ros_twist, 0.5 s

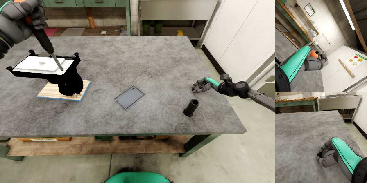R 583 -345 15, 12 63 -76, 98 -18 1, 8, tips 15 30 124, 16 64 125, 6 44 71, -9 40 63, -21 39 57. L 524 232 441, 45 -88 11, -88 -46 -11, 0, tips 36 -64 103, 20 -37 69, 5 -35 69, -9 -32 62, -22 -32 59. Base. Camera 136 -1 531, 64 -1 -77, -1 -100 0

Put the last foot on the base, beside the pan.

right_twist: {linear: {x: 0.000, y: 0.000, z: 0.000}, angular: {x: 0.00, y: 0.00, z: 0.00}}
right_gripper: {position: 0.006}
right_thumb: {thumb_x: 0.000, thumb_y: 0.000, thumb_z: 0.000}
right_index: {index_x: 0.000, index_y: 0.000, index_z: 0.000}
right_middle: {middle_x: 0.000, middle_y: 0.000, middle_z: 0.000}
right_ring: {ring_x: 0.000, ring_y: 0.000, ring_z: 0.000}
right_little: {little_x: 0.000, little_y: 0.000, little_z: 0.000}
left_twist: {linear: {x: 0.000, y: 0.000, z: 0.000}, angular: {x: 0.00, y: 0.00, z: 0.00}}
left_gripper: {position: 0.000}
left_thumb: {thumb_x: 0.000, thumb_y: 0.000, thumb_z: 0.000}
left_index: {index_x: 0.000, index_y: 0.000, index_z: 0.000}
left_middle: {middle_x: 0.000, middle_y: 0.000, middle_z: 0.000}
left_ring: {ring_x: 0.003, ring_y: 0.001, ring_z: 0.002}
left_little: {little_x: 0.000, little_y: 0.000, little_z: 0.000}
cmd_vel: {linear: {x: 0.000, y: 0.000}, angular: {z: 0.000}}
